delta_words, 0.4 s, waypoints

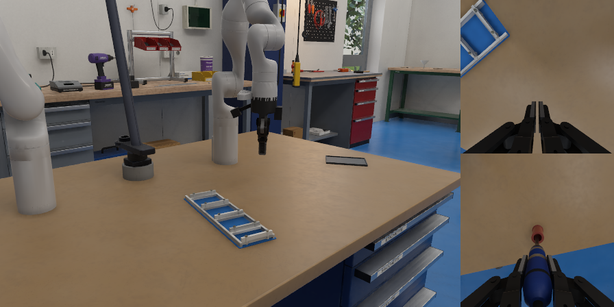R -719 170 586, 0 100 1, 47 1 -88, 30. L 98 277 1104, 0 100 0, 14 0 99, 4. Camera 408, 0 26 96, 100 -1 0

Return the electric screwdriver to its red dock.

R right 1 down 49 tipaway 0 close 30 L right 0 open 3
